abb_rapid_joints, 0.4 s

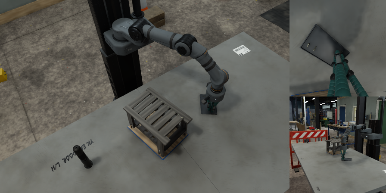R joints -12 -11 79 52 -15 57 -130, 661 223 16, 0 0 -100, 68 74 0, 9. Torso joints 801. Base. Camera 1176 -459 1242, -54 26 -80, 53 84 -8
MoveAbsJ [-12.2,-10.6,79.2,51.9,-15.2,57.3,-130.1], vmax, fine, tool0;
g_MoveTo 9.4;
Set_torso [801.1];
Set_base [0.0,0.0,0.0];

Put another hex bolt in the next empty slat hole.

MoveAbsJ [-10.5,-12.1,74.6,58.8,-13.0,53.6,-127.6], vmax, fine, tool0;
g_MoveTo 7.5;
